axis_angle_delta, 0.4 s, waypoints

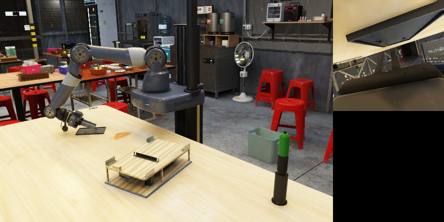R 361 -160 800, -74 53 -41, -58 -81 0, 17. Base. Camera 977 1286 1332, -58 -76 -29, -79 61 -3

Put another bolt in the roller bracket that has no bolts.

position: 0.0 0.0 -1.0; rotation: -0.54 -0.81 0.22 0.3
base: 0.0 0.0 0.0
